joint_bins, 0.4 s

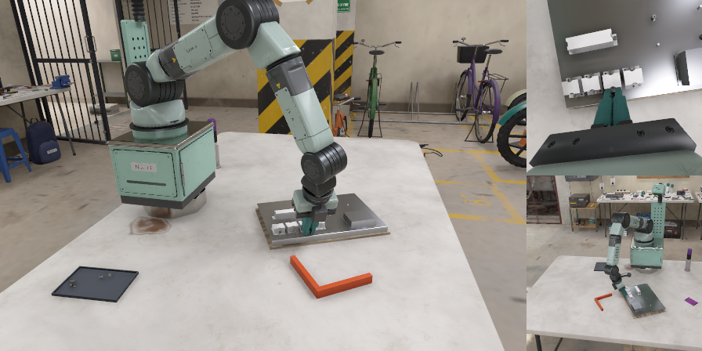R joints 24 61 5 94 16 43 30, 440 -126 802, -18 35 -92, 90 44 0, 6. Camera 550 -932 1271, -25 89 -37, 97 26 -2

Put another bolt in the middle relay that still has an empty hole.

128 130 128 127 128 127 128 9
